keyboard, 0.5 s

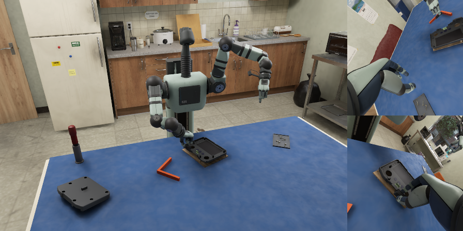R 45 745 1144, 2 100 6, 79 -5 61, 2, tips 13 28 104, 14 48 105, 6 38 53, -9 36 47. L 479 577 1345, 0 100 1, 25 -1 97, 13, tips 13 -21 104, 13 -58 105, 6 -37 62, -8 -34 55. Base. Camera 1615, -1 44 90, 100 3 0

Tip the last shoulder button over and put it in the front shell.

R> d76 f32 s18 k1 q7 j1 x2 L> d1
